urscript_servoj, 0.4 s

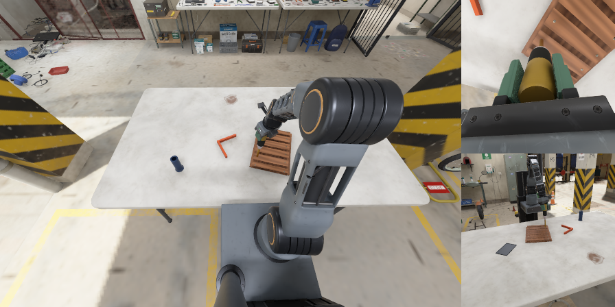R joints 4 16 120 16 31 136, 483 -2 212, 23 12 -97, 47 -88 0, 37. Torso joints 518. Base. Camera 10 164 773, 55 -2 -83, -3 -100 0
servoj([0.0682, 0.2825, 2.0990, 0.2716, 0.5437, 2.3753])
rq_move(154)
set_torso([0.518])
set_base([0.000, 0.000, 0.0000])

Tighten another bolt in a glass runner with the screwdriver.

servoj([0.0673, 0.2916, 2.1004, 0.2726, 0.5344, 2.3754])
rq_move(180)
